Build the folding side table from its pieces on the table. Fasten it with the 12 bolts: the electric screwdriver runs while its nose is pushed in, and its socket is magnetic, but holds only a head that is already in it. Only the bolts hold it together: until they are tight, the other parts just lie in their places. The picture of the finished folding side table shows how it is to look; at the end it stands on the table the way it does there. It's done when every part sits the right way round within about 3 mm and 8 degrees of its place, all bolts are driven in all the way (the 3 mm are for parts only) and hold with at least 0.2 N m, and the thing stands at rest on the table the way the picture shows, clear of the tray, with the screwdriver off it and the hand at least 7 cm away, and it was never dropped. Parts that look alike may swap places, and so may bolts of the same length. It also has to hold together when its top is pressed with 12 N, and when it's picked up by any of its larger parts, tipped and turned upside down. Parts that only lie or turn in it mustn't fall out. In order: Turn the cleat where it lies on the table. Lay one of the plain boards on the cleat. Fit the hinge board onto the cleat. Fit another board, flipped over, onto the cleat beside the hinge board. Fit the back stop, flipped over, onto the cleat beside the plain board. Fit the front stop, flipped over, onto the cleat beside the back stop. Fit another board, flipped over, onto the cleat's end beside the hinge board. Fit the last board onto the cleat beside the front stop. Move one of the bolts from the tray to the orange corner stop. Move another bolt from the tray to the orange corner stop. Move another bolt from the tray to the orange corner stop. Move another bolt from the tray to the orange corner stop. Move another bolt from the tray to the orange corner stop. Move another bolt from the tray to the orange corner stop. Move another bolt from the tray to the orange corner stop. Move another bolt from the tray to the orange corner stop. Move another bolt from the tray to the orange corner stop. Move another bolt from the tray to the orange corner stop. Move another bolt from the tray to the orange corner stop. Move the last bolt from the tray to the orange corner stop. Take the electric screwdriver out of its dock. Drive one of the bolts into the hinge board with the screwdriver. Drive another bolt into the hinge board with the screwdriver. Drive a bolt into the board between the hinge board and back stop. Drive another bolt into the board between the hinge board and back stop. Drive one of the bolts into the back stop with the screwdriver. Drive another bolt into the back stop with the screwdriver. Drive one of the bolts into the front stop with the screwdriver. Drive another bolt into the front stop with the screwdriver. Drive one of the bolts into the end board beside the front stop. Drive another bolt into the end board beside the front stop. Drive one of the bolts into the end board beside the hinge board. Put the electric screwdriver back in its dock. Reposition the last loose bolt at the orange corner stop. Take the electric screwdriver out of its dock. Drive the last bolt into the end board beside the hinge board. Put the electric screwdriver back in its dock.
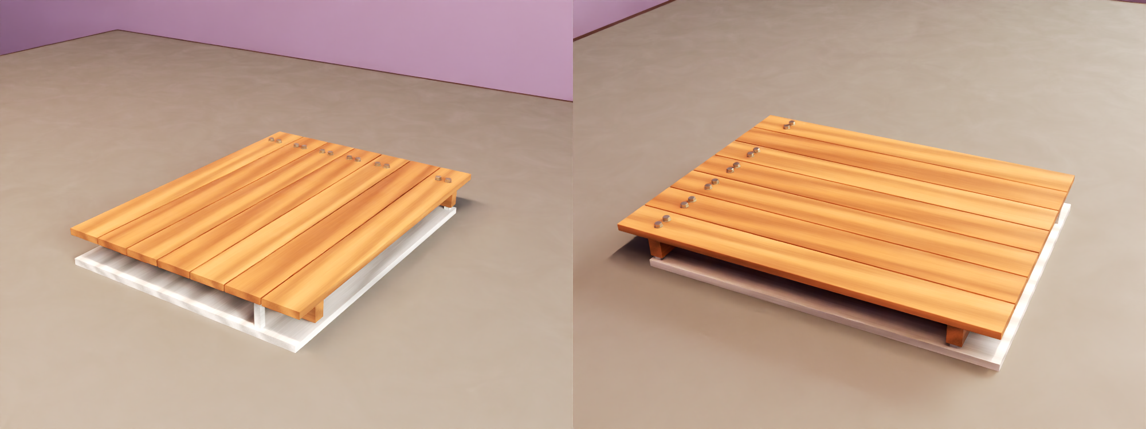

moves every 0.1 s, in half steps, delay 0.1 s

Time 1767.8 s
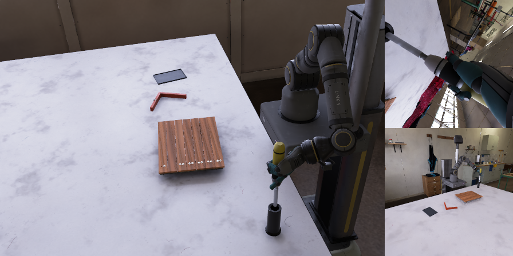C538 R537707469430538560437505423000t557580565i517526562m504523552e586644529

R500512502
R498512502
R498512502
R498512502
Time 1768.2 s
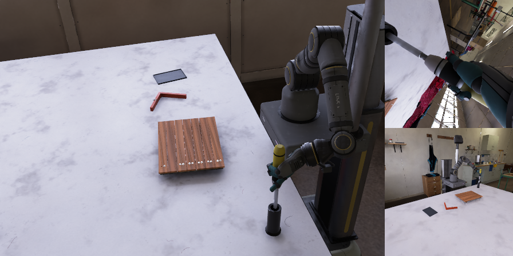C538 R537709469430538560437505423000t557580565i517526562m504523552e586645528

R498512502
hold
hold
hold
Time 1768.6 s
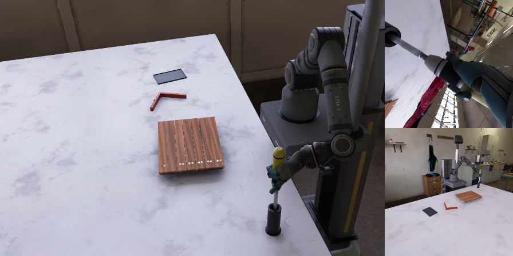C538 R537711469430538560437505423000t557580565i517526562m504523552e586645527

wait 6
R498500502
R498504502
R498514500
R498528500
R498542500
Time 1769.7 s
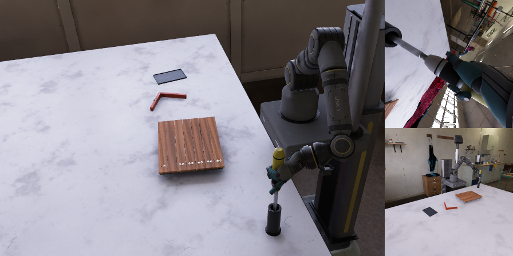C538 R537712469430538560437505423000t557580565i517526562m504523552e586646527

R498552502
R500558502
R500558502
R500554500
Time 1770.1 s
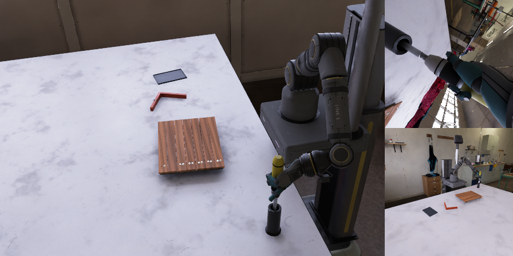C538 R537720469430538560437505423000t557580565i517526562m504523552e587650523

R500542502
R498528502
R498514502
hold
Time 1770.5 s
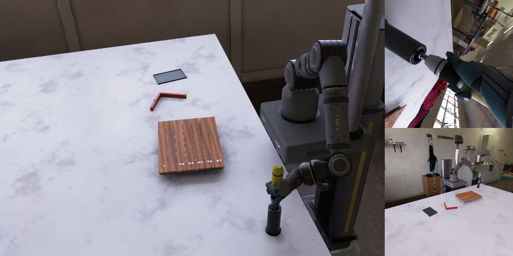C538 R537727469430538560437505423000t557580565i517526562m504523552e587653520

hold
hold
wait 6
R500502502
R500506502
